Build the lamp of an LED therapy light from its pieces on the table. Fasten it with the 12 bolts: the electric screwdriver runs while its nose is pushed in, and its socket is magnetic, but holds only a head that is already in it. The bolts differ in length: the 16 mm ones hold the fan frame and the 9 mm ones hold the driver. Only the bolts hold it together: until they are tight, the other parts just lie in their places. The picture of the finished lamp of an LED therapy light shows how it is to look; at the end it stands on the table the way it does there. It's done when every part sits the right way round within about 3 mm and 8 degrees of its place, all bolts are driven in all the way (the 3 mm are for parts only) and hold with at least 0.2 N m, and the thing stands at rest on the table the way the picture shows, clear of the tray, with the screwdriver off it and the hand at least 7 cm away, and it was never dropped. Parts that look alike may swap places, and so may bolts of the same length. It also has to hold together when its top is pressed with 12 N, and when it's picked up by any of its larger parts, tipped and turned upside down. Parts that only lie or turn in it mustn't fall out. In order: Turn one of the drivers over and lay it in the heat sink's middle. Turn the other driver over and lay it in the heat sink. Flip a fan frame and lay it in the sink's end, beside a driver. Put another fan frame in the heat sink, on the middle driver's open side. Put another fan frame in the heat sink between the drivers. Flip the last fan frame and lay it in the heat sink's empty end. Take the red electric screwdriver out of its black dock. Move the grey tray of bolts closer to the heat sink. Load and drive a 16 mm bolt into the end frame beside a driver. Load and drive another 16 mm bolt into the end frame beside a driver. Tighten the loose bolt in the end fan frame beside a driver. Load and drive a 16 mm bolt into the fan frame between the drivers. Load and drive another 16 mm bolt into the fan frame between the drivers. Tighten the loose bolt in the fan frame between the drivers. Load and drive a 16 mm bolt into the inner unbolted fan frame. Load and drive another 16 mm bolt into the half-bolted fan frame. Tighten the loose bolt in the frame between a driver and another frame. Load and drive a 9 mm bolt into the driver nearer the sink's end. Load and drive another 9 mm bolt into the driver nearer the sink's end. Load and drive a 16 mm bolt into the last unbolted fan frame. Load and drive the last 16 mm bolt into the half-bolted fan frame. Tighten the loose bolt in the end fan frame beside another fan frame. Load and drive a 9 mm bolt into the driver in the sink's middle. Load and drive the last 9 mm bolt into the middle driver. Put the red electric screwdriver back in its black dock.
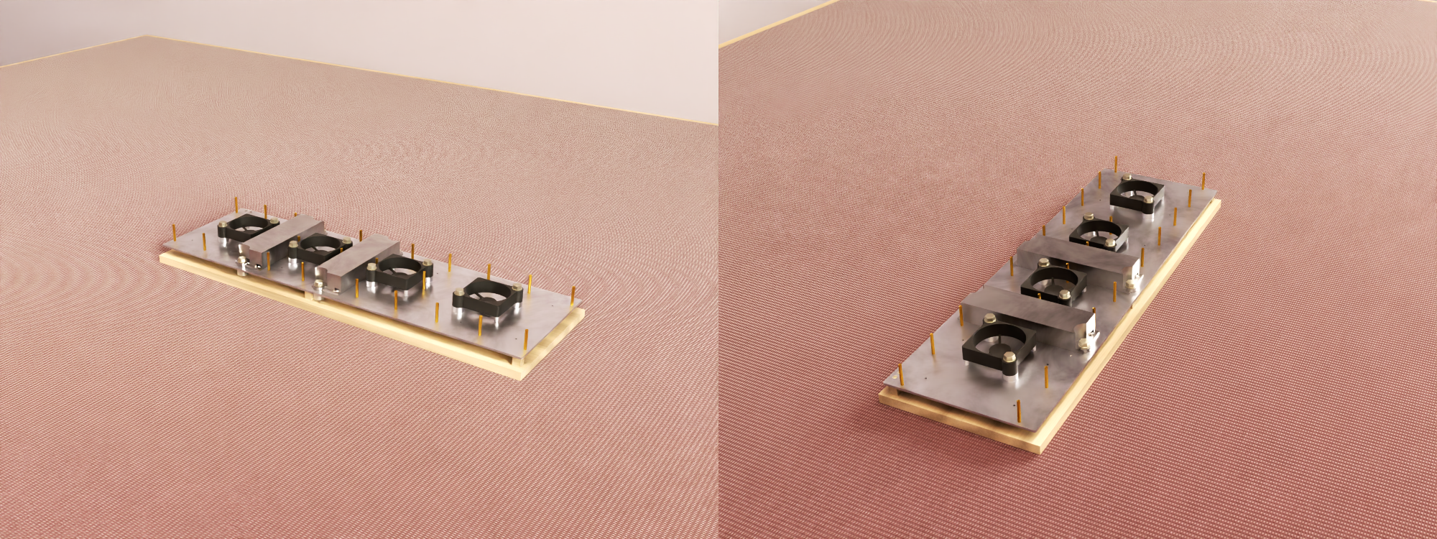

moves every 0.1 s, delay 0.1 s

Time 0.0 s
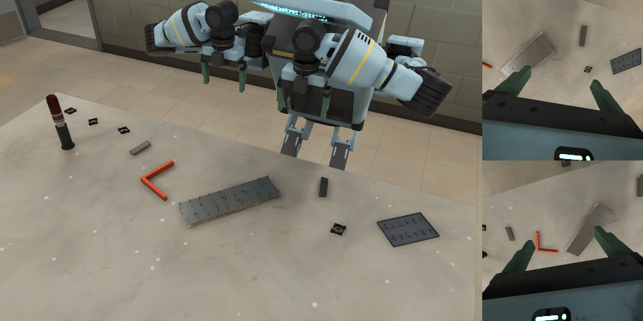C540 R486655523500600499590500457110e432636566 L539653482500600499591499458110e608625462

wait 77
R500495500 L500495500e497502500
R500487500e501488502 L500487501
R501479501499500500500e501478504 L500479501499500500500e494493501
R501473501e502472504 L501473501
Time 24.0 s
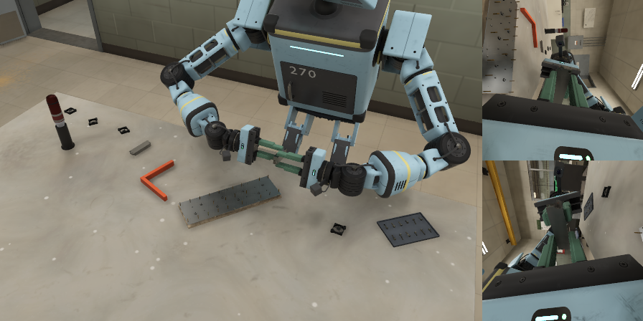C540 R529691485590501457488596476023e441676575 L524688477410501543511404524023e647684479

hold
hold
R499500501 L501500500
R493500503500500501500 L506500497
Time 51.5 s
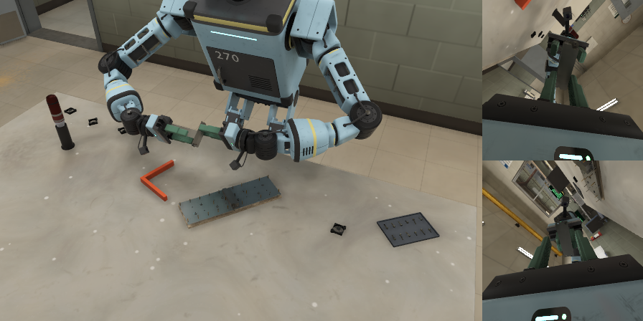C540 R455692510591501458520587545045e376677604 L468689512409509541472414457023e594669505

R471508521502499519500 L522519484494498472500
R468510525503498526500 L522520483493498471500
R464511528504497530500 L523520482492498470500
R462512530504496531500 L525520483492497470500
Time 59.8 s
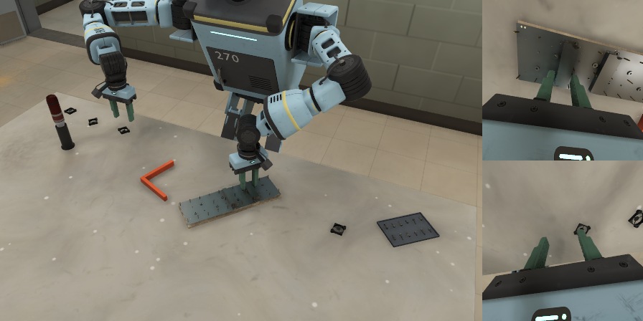C540 R390707559500600500407500537054e362637630 L504722486501600499409500459030e571629491

R470505522500482500500 L510478501501507500500
R464506526500479500500 L523481502500515500500
R461507527500478500500 L535487503500522499500
R460508527500477500500 L543489502500526499500
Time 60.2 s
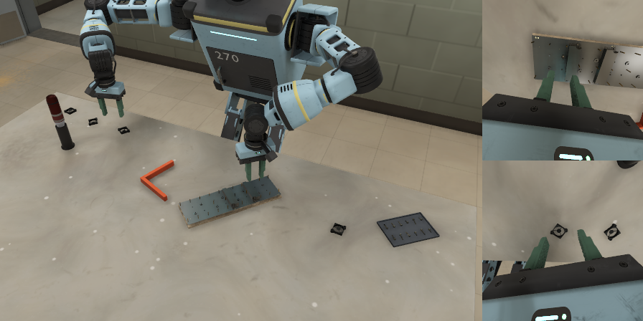C540 R375710570500600500400500508054e364638644 L514715487501600499402501479030e582625494

R459508527500476500500 L544488502501528500500
R459507527500476501500 L545489503501528500500e549505521
R458507526500477501500 L543489504500527500500
R459507527500477500500 L536490504500523499500
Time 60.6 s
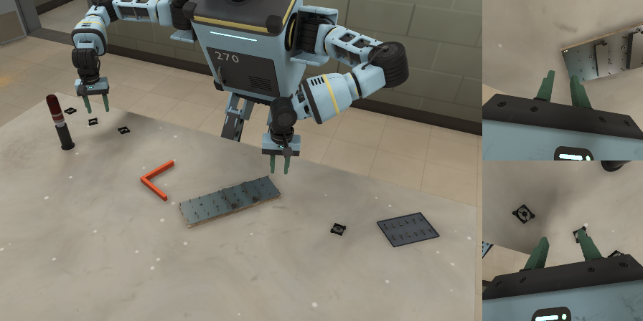C540 R357713582499600500404499474054e367638655 L533710488500600500402500520030e603626503

R460506528500476500500 L528491503500518499500
R460507528500476500500 L520495502501513499500
R460507528500477501500 L513497501501509500500
R461506527500477501500 L507499501
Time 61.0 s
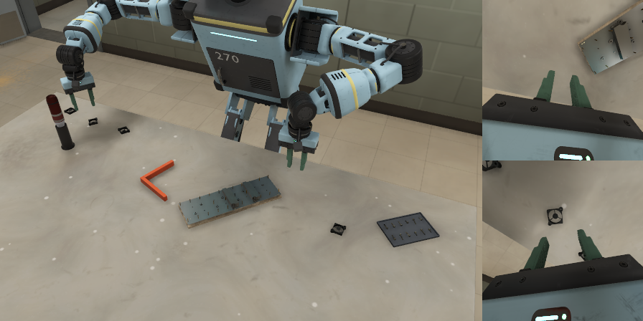C540 R340716594500600500419500442054e369638661 L542707489501600500409501541030e612628509

R461505525500478501500
R466506522500481500500 L500500500
R472505518500484500500
R480504513500488500500
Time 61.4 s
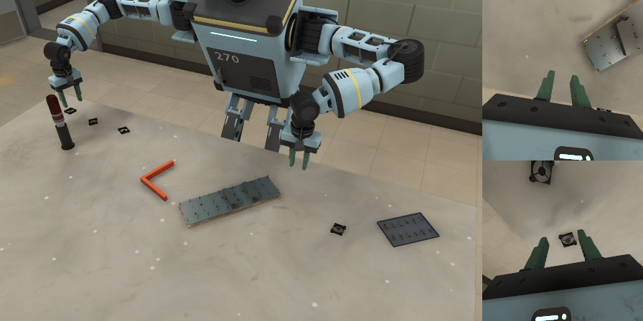C540 R325718604500600500439500421054e369638661 L543707489501600501409501542030e613628510

R487502508500492501500
R494501503501496501500
R498500501
hold
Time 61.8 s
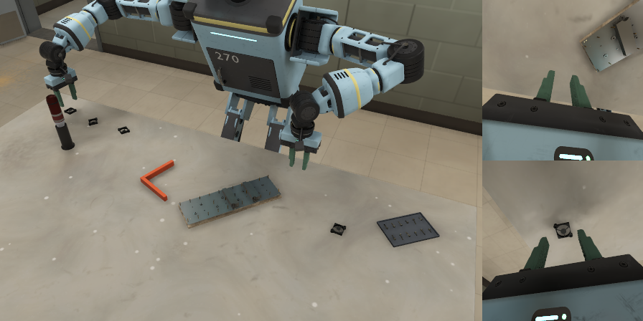C540 R322719606499600501445500417054e369638661 L543707489501600501409501541030e613628509

R500500500500500500500
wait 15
R500501500
R498506501
R497513501
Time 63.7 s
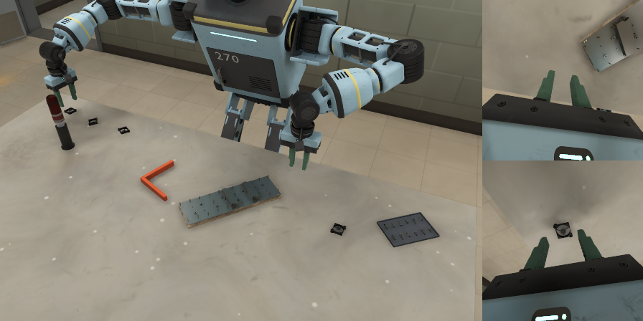C540 R321720606499600501445500417054e369638660 L543707489501600501409501541030e613628509

R497517501
R499518500
R499515500
R500513500
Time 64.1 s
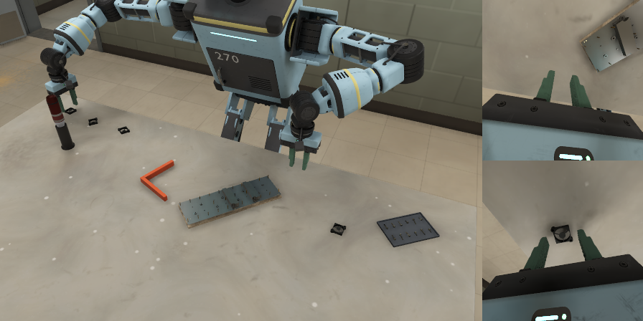C540 R320727606499600501445500417054e368639657 L543707489501600501409501541030e613628509

R500510500
R500506500
R500503500
hold
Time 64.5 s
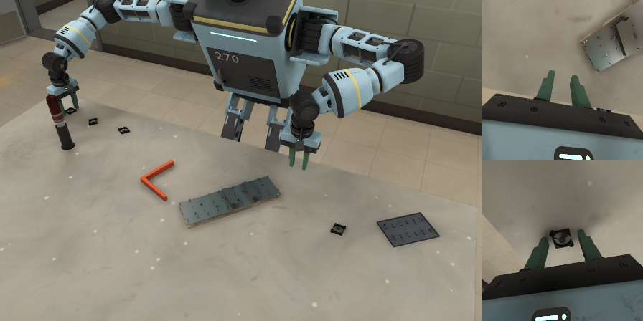C540 R320730606499600501445500417054e367640656 L543707489501600501409501541030e613628509

hold
R500499500499500500460
R500499500499500500460
R500500500500500500460
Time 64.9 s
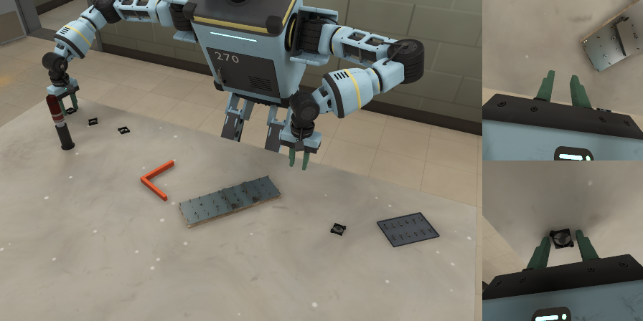C540 R321730607499600500445500417033e367640656 L543707489501600501409501541030e613628509

R500500500500500500467
hold
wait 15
L500500500500500500520
R500495500 L496499501501497502500
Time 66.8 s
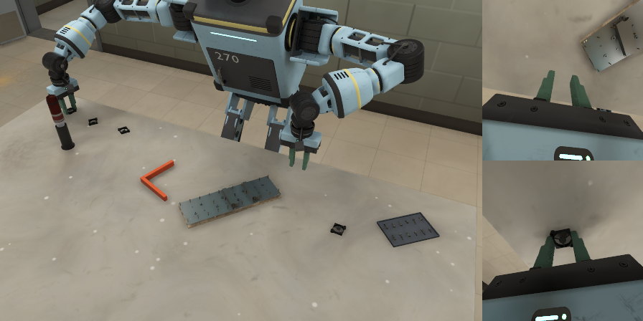C540 R321730607499600500445500417032e367640656 L543707489501600501409501541030e613628509

R499486500 L490498502502492505500
R500476500 L483497503505484509500
R501471499 L476497506509477512500
R512474492499498497500 L472496507512473514500
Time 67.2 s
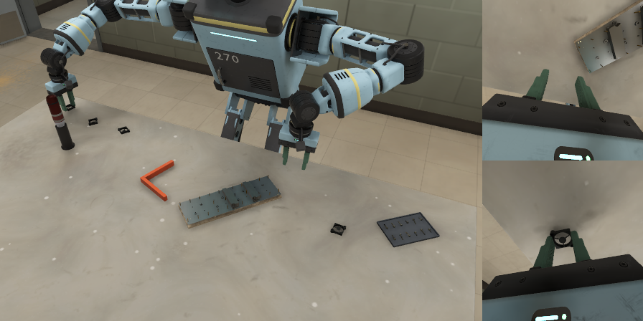C540 R321723606499600500445499417032e369638660 L537706490491599505404490525050e613629509

R528482481496495492500 L470495507514472515500
R540489473495492488500 L470494507516472514500e500503500
R544492471494492487500e499501498 L470493507517473513500
R545494470493492487500 L469494507519474513500e497504497
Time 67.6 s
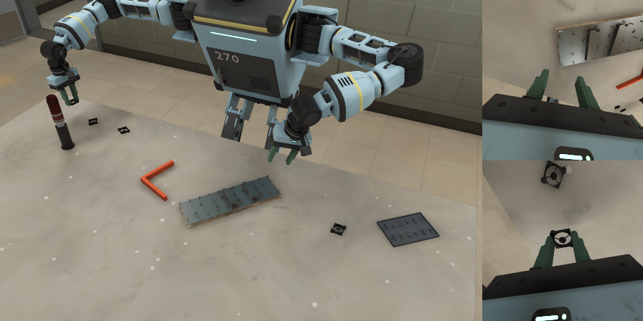C540 R333715598511599495452501412032e369637660 L524703494466592517407469479050e613631509

R544495470492492488500 L470494508522475512500
R544491469491492488500 L470490507523476511500
R546493471492492488500 L472494508525477510500
R546492471491492488500 L472492506526479510500
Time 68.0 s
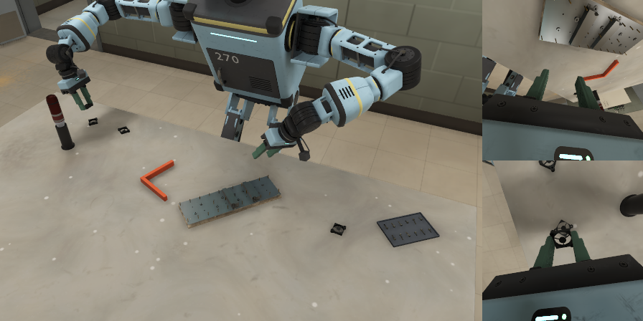C540 R353712585530594486463498407032e368638658 L511701497443577528428470437050e611634507

R546492471491492488500 L471490506527481509500
R546492471490493489500 L471491507528482508500
R544493470490493489500 L471492507530483508500
R544493470490493489500 L472491506531485508500
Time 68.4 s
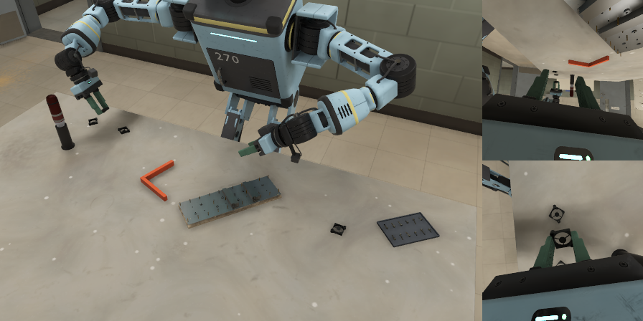C540 R373709572547585478472490404032e366639654 L498697500425555537453495412050e607640504

R545492470490493489500e495501483 L473491505532487507500
R545491471489494489500 L473491506533489507500
R543492471488494489500 L472492507533491507500
R543493471488494489500 L472494509533494506500
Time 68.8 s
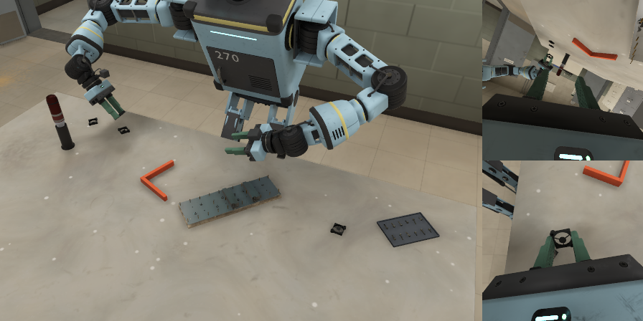C540 R392706559563572471480479404032e364641646 L486693503413527542469536412050e600649502

R542491470488495490500e495505476 L472491508532496506500
R542490469488496490500 L472493508527497504500
R542489468488496490500 L472496509518498503500
R543490470488496490500 L475496508509499502500
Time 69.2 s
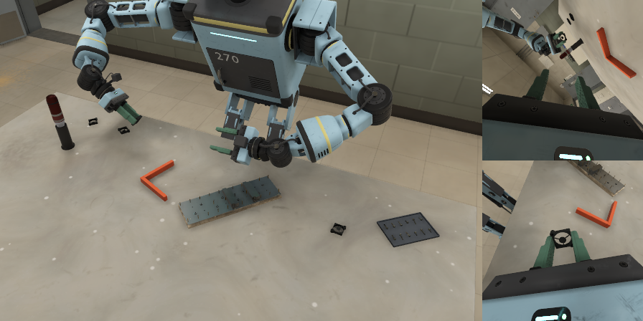C540 R411702545575556465483465408032e363644635 L474689507410503543470568433050e592660500

R542491472488496491500 L482500507
R543490473487496491500 L491500504
R545491473487497490500 L497500503
R545490472487498490500e507522470
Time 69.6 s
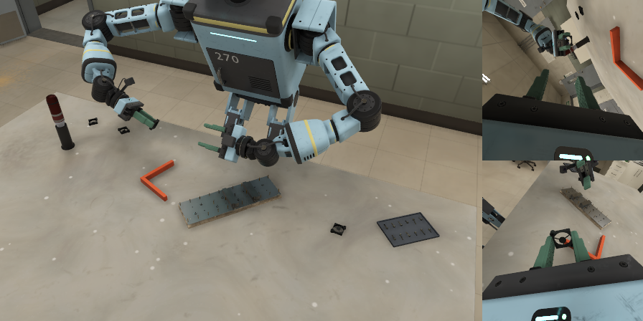C540 R430697533584538461483451415032e364652622 L467689509410499543469571436050e588662499

R543489472487498490500
R542488472487498491500
R542490472487499491500
R538490474487500491500e517530472
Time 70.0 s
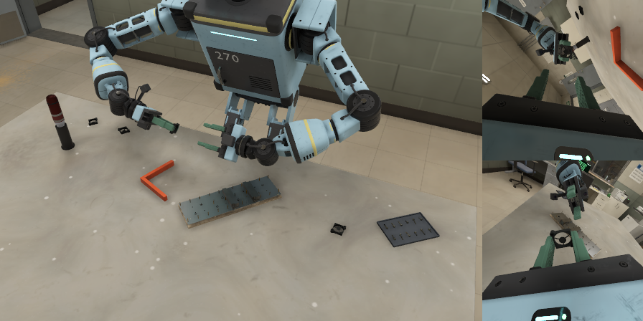C540 R449693520590518459478438425032e369664608 L467689509410500543469571436050e588662499

R532492478489500493500
R524493484492500495500
R516495489495500496500
R509499494
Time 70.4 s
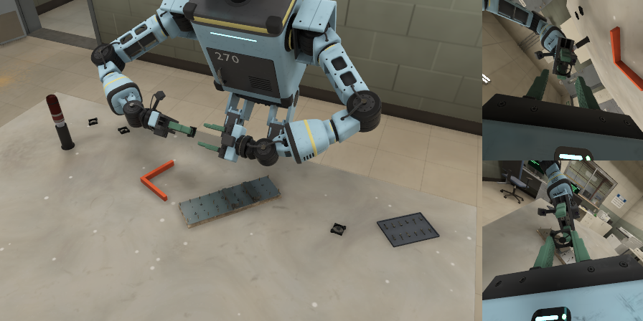C540 R462689512591503458472430435032e375673600 L467689509410500543469571436050e588662499

R504500498499500499500
hold
hold
hold
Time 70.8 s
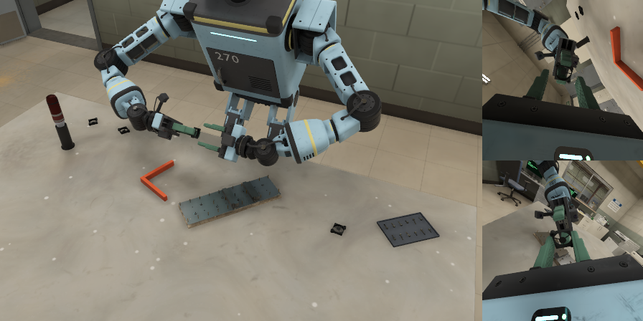C540 R463689511591501458471429436032e376674600 L467689509410500543469571436050e588662499

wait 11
L499500500
L494500502500499499500
L489500503
L489500504500499499500
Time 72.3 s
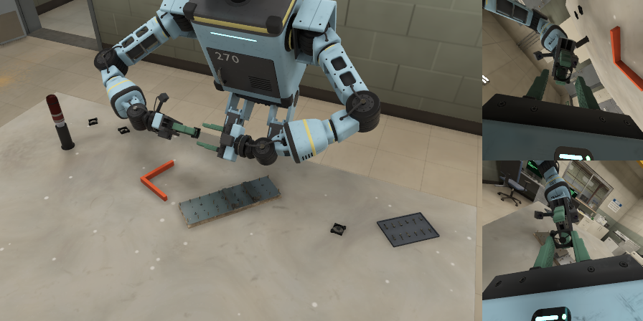C540 R463689511591501458471429436032e376674600 L465689510409500542471571436050e586662499

L490501504
L493500504
L495500502
hold
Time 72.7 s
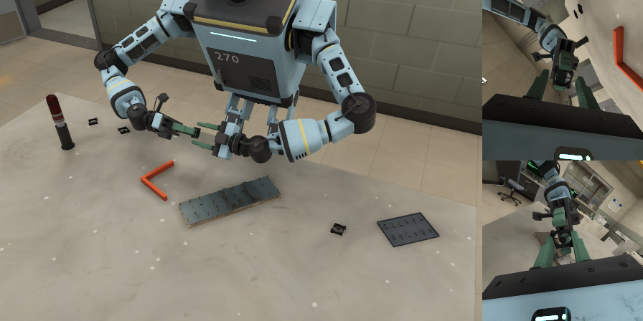C540 R463689511591501458471429436032e376674600 L461689511409501541472571436050e584663498

hold
L500500500500500500460
L500500500500500500460
L500500500500500500460
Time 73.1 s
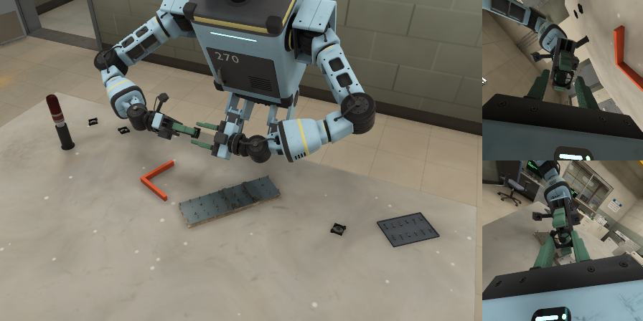C540 R463689511591501458471429436032e376674600 L461689511409501541472571436033e584663498

L500500500500500500467
hold
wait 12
R500500500500500500522
hold
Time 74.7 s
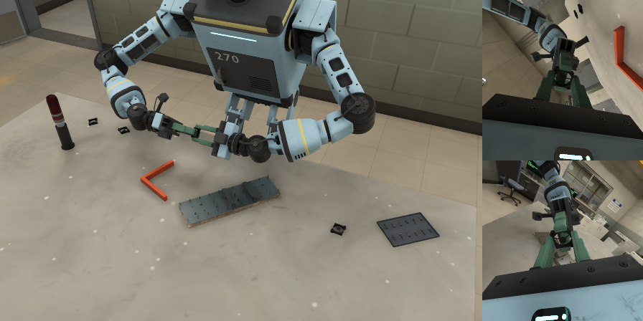C540 R463689511591501458471429436034e376674600 L461689512409501541472571436031e584663498

hold
hold
R499500500 L501500500
R494500503 L506501498499500500500
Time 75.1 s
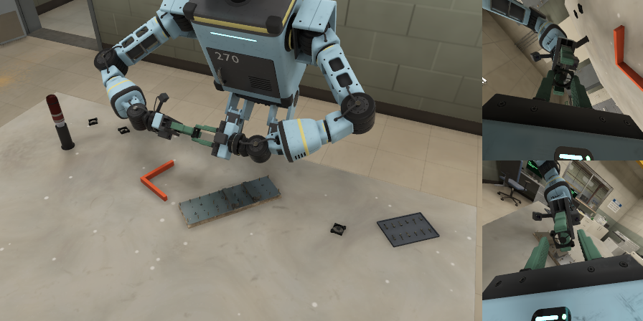C540 R463689511591501458471429436054e376674600 L461689511409501541472571435031e584663498

R487499507 L513502497496500500500
R481500510501500502500 L513505501485501498500
R477502512502500505500 L508510507473503495500
R472506516506500512500 L505513510467505494500
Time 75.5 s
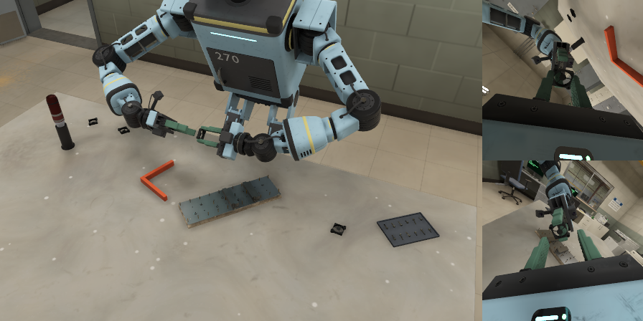C540 R456689515591505458473429435054e372671605 L466692512410513541472556422031e587658498

R468511520509500519500 L505514511465507494500
R464514524511500524500 L505514511465509493500
R461516527512500527500e484445517 L505515512466511493500
R458515529513500528500 L505514511467513493500
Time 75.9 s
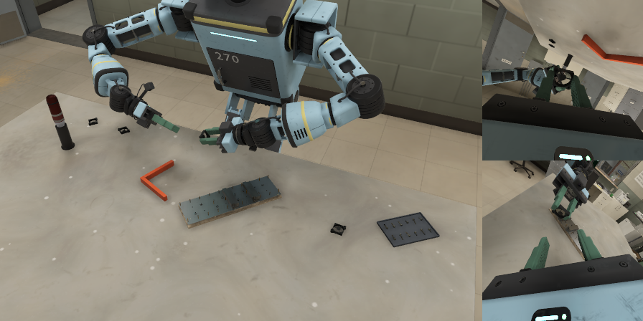C540 R440695525583540461496435424054e364650613 L468698517418542538464513408031e583642493

R457514530513500528500 L506514510468515492500
R457513530513499528500 L506513510469517491500
R458512529513499528500 L506513510470518491500
R467509521511500522500 L505510507478515493500
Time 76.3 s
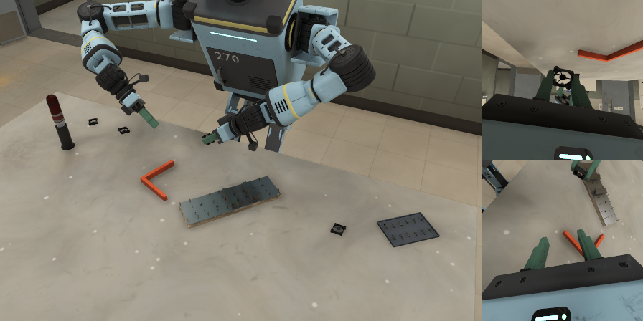C540 R422700538559576472519453414054e362636621 L471704521432567531441477422031e566617492

R480505513507500514500 L503506504487510495500
R488504508504499509500e500492500 L502504503493507496500
R490503507504500507500 L502503503494506497500
R489502507504500507500 L502503504494505497500
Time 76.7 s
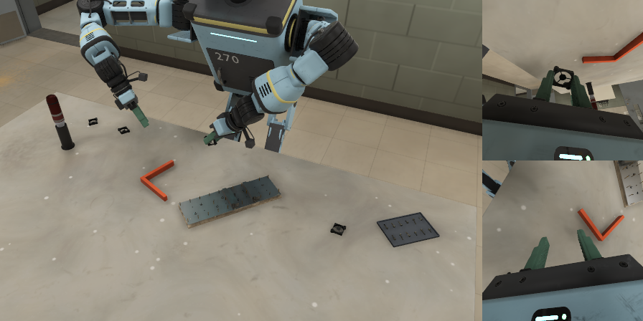C540 R415702542545587478526464410054e362632623 L472707523441575529431470434031e556609495

R488502507503500507500 L501502503493505498500
R488503508503500507500 L501504503493506497500
R489502508503500507500 L501503503494506497500
R490502507503500507500 L502502503495506497500
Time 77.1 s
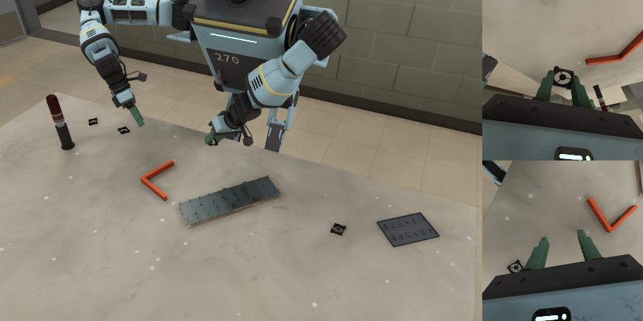C540 R409703545536592482529471409054e362631624 L473708524446580526424467444031e548603498

R492503506503500506500 L502502503495506498500e491495503
R492503506503499506500 L502503502495506498500e493497502
R492502506503500506500 L502503502494506497500e492496502
R492502505502500505500 L502504502494506497500e491496503
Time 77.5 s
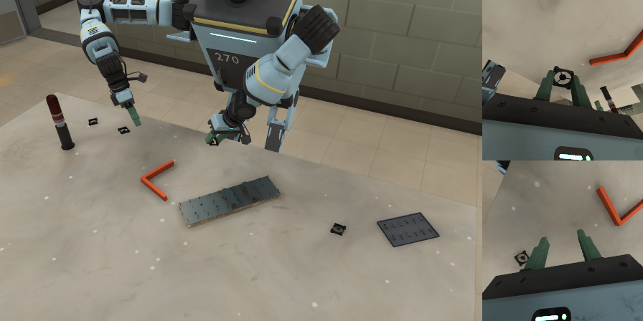C540 R406704548527595487531478408054e362629624 L474708525451583524419466452031e545600499

R491503506502500505500 L502506502494506497500e492500502
R491503506503500505500 L502504503494505497500e496501500
R492501505503500506500 L501500502494505498500e498500500
R492502506503500506500 L501502501495506498500e497501500
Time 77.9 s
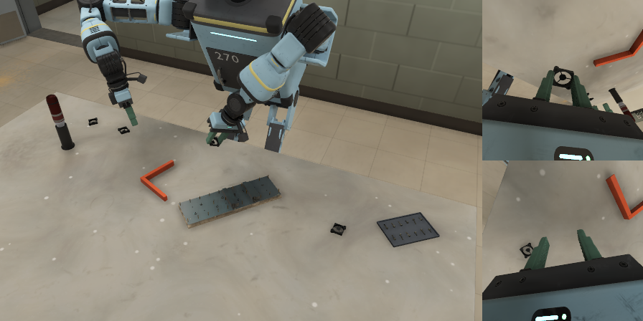C540 R402705551520597490533484407054e362628624 L474710526456587520414465462031e543600500

R487503509504500508500 L503506504493511495500e493502501
R479504513505500512500 L505508508486519491500e487504502
R478504515506500513500 L507510510483526487500e483509500
R484502512505500510500 L508510510483529485500e482515498
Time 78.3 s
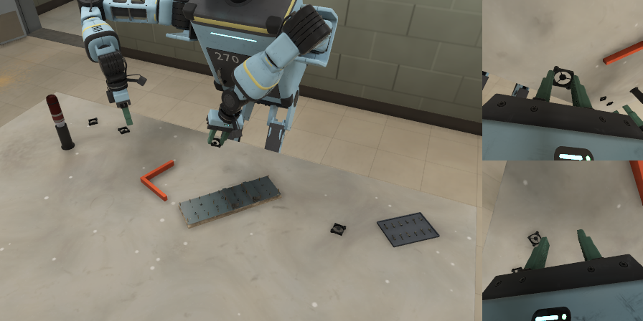C540 R395707556505600497534496406054e362628624 L476713529472595514404473492031e538602500

R491501506503500506500 L508510510486529485500e482520497
L508510510489527485500e479518501
R499499500 L505507507491523488500
L504505505494516491500
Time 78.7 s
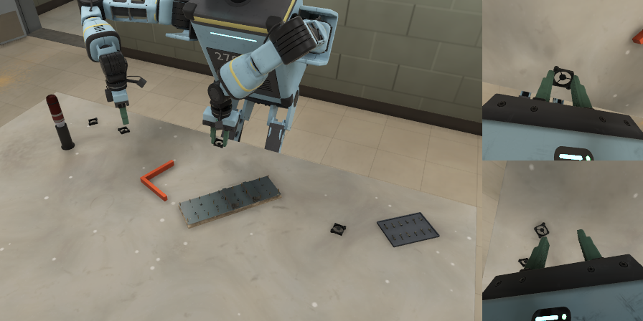C540 R392707558499600500534500406054e362628625 L480717532496600503406495534031e529609501

L502501502497509495500
L501502501
hold
R500501500 L500500500500500500500
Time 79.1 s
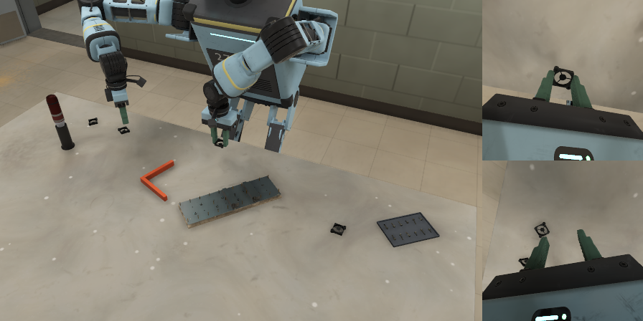C540 R392707557499600500534500406054e362628625 L480718533501600500409501542031e526609502

hold
hold
hold
B500498500
B500496500
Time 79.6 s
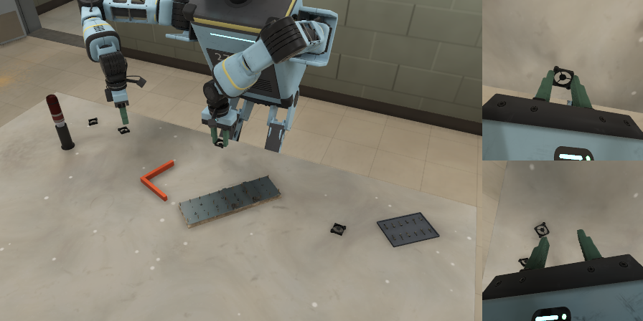C540 R392707557499600500534500406054e362628625 L480717533501600500409501542031e526609502

B500494500
B500492500
B500490500
B500488500
